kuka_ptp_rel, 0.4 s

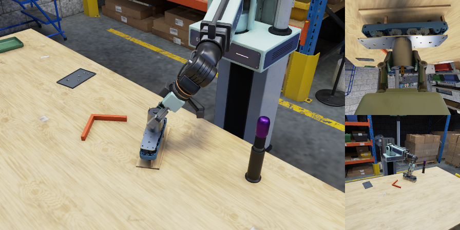R joints -26 81 19 19 -38 -78 88, 570 98 112, 34 -51 -79, 83 56 -1, 47. Torso joints 640. Base. Camera 1170 742 753, -59 -56 -58, -69 73 0

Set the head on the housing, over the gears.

PTP_REL {A1 0.04, A2 -0.27, A3 0.4, A4 0.4, A5 -0.03, A6 0.23, A7 0.14}
GRIP(37.2)
